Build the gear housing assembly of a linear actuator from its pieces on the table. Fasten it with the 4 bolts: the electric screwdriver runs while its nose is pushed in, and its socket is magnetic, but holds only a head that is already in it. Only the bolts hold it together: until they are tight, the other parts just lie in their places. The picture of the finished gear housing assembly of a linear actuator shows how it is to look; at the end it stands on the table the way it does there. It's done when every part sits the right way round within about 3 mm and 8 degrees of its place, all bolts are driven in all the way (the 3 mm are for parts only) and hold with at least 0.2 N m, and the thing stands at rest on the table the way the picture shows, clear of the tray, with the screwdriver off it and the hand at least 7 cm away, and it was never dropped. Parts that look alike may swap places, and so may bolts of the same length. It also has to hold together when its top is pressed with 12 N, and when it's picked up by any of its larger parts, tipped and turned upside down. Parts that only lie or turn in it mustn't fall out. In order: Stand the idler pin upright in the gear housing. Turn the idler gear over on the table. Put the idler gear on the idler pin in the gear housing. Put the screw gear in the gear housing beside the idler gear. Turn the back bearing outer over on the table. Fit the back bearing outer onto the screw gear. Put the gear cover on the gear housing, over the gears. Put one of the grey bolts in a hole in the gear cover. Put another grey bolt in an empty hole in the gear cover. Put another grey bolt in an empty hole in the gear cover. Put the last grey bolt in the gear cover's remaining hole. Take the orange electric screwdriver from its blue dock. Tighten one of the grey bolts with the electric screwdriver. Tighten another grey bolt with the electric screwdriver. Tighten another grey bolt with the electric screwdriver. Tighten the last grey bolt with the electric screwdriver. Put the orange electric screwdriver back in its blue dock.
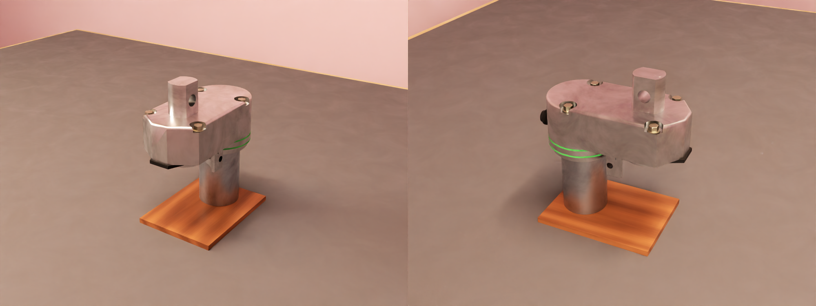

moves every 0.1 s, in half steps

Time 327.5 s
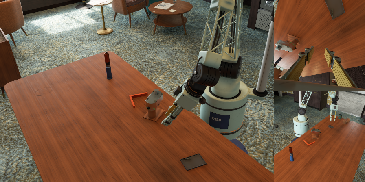C535 R524736515454585525469511405051e596574563

R554552444507480524500
R557558449509480526500
R555562456507480527500
R557570462507478527500
R553572474505478528500
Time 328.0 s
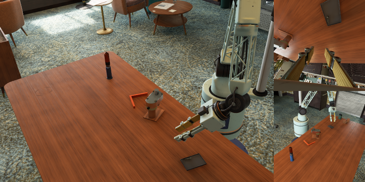C535 R539751503431569521483513402051e607586534

R548572485505478528500
R544570493504480527500
R538566498503482522500
R532562500502484520500
R526558501502486520500
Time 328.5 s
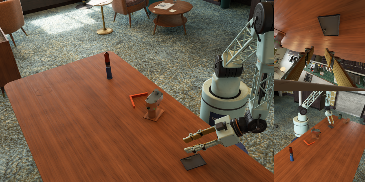C535 R550769501414550510497514401051e622610503

R524558500502486520500
R522558497502486520500
R518550497502488516500
R512536499501490512500
R507518500
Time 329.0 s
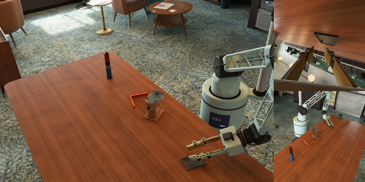C535 R555782500406535500506516401051e635636482

R503508500501498502500
hold
hold
R500500500
hold
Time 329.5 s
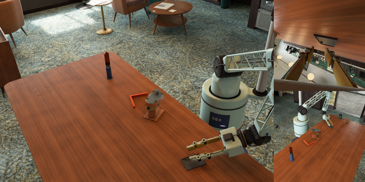C535 R555783500406534499507516402051e636638481

hold
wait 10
R500500500500500500468
R500504500
R500506500
R497510500
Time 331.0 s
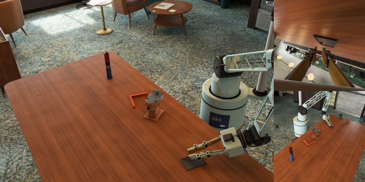C535 R555784500406534499506516402018e636639480

R498512501
R500514500
R500512500
R500512500
R498512501
